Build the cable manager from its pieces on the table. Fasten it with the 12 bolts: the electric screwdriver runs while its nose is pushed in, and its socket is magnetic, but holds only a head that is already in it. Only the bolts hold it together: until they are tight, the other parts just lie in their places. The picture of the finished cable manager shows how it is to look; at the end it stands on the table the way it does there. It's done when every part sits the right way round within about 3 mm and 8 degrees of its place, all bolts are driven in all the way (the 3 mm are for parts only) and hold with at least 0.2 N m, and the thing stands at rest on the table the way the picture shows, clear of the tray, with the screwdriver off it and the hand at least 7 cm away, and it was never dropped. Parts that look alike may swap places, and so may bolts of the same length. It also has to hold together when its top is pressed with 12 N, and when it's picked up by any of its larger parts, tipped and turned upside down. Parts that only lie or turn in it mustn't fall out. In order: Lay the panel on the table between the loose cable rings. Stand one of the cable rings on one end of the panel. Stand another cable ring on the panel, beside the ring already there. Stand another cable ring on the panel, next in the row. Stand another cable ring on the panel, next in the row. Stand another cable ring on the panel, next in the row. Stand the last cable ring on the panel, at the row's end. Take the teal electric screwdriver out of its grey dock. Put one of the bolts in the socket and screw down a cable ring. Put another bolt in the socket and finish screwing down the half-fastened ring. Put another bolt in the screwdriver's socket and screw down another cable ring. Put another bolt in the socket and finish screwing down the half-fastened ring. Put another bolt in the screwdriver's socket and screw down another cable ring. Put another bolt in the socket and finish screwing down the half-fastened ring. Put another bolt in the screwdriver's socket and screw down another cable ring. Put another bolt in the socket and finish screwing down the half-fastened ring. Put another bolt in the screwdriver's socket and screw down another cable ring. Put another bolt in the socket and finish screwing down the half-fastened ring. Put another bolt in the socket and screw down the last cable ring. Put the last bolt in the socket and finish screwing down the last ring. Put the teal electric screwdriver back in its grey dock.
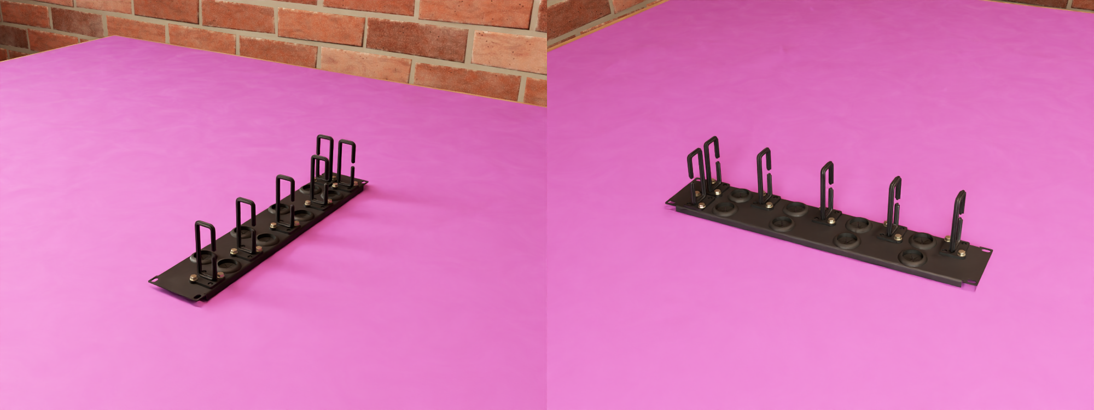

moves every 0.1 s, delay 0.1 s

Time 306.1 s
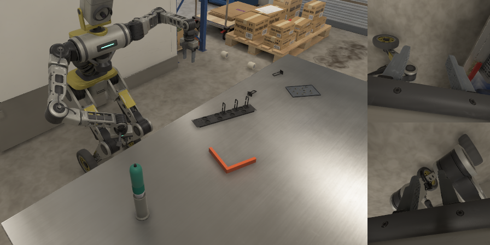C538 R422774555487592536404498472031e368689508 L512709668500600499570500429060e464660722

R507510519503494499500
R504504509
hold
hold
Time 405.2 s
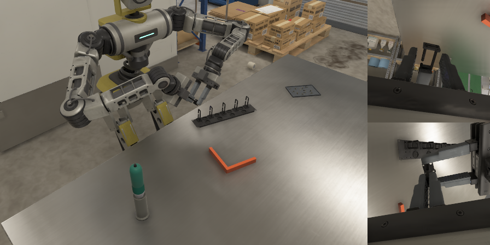C538 R512662493551571548553429547004e418643446 L514667495452574453570500428039e569632587

hold
L503496502
L508489507
L511483511
L511481512
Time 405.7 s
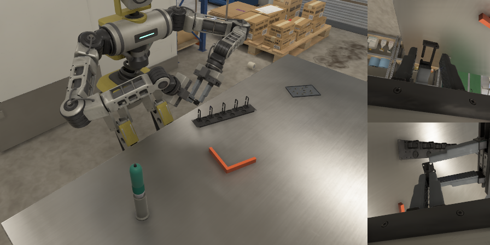C538 R512662493551571548553429547004e418643446 L517664497452574453570500428039e569631589

L509484509
L504492504
hold
hold
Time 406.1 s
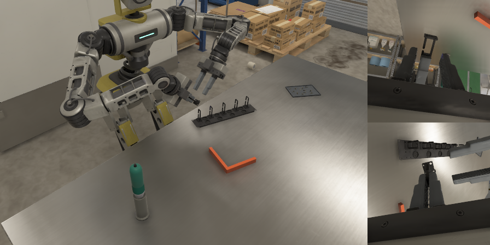C538 R512662493551571548553429547004e418643446 L520658500452574453570500428039e570628593

L500500500
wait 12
R499499500501501500500 L502501502501500500500
R498498499502503503500 L508502508503500498500
R498498499504508508500 L517503515505500495500
R500500501508517515500 L526503524508500492500
